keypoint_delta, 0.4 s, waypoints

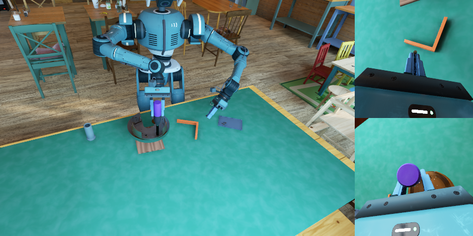R -55 621 732, 5 82 -58, -100 0 -8, 35. L 225 769 903, -53 77 -35, -4 39 92, 3. Base. Camera 876, 4 66 75, 100 -6 0

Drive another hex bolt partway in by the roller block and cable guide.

R500505499467500498534500504 L434496485438435490448447498
